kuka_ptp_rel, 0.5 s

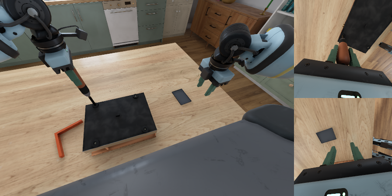R joints 100 75 -68 123 -91 99 -42, 401 -363 203, 1 -2 -100, -100 0 -1, 46. L joints 125 28 -86 87 -82 98 -20, 543 132 280, 1 -1 -100, -99 -17 -1, 32. Torso joints 417. Base. Head -18 53. Camera 179 -23 555, 57 -19 -80, -32 -95 0

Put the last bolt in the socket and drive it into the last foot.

L: PTP_REL {A1 -0.36, A2 0.09, A3 -0.13, A4 0.31, A5 -0.29, A6 -0.34, A7 0.16}
L: GRIP(0.0)
